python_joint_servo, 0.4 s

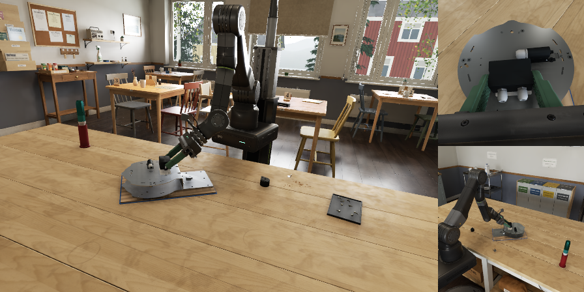R joints -12 55 106 -112 41 -23, 631 8 854, 60 -50 -63, -64 -77 0, 56. Torso joints 463. Base. Camera 1258 608 1227, -80 -50 -34, -55 84 5
arm.servo_j([-0.208, 0.955, 1.852, -1.957, 0.714, -0.403])
arm.gripper.move(0.056)
torso.move(0.463)
base.move(0.000, 0.000, 0.000)

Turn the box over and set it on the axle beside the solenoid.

arm.servo_j([-0.201, 0.978, 1.848, -1.991, 0.712, -0.371])
arm.gripper.move(0.046)
